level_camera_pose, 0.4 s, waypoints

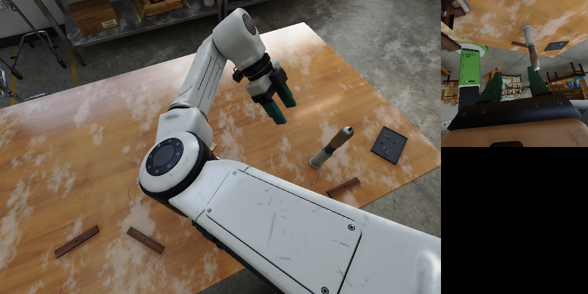R 169 430 336, 61 70 -38, 53 0 85, 55. Base. Head -24 62. Camera 717, 0 88 47, 100 0 0
R542608334561570462553500585055 B500500500 E500500

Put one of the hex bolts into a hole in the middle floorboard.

R542608334560571463553500585055 B497398497
